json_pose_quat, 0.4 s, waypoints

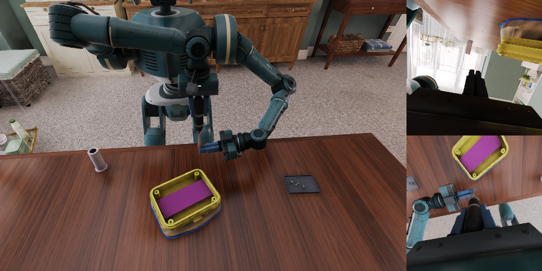R 349 93 1050, 0 0 -100, 0 -100 0, 30. L 349 103 878, 0 -98 -17, 100 0 0, 3. Base. Camera 897 65 1462, -73 6 -68, 8 100 0
{"right": {"position": [0.349, 0.093, 1.050], "rotation": [0.000, 1.000, -0.001, 0.000], "gripper": 0.030}, "left": {"position": [0.349, 0.103, 0.878], "rotation": [0.454, 0.543, 0.540, -0.455], "gripper": 0.003}, "base": [0.000, 0.000, 0.000]}

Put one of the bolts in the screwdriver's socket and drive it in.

{"right": {"rotation": [0.000, 1.000, -0.002, 0.001], "gripper": 0.000}, "left": {"rotation": [0.455, 0.542, 0.540, -0.456], "gripper": 0.012}}
